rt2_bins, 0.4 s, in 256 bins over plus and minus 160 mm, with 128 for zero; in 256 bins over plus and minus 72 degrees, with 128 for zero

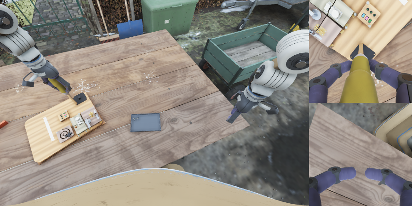R 339 -323 116, 0 0 -100, -76 65 0, 12, tips 0 -14 130, 0 14 131. L 460 411 147, 2 0 -100, 19 98 0, 21, tips 0 19 145, 0 -19 146. Base. Head 0 57. Camera 88 -3 605, 54 0 -84, 0 -100 0

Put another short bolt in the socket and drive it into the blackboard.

0 128 128 128 128 128 128 231 128 128 128 128 128 128 128 128 128 128 128 128 241 128 128 128 128 128 128 128 128 128 128 128
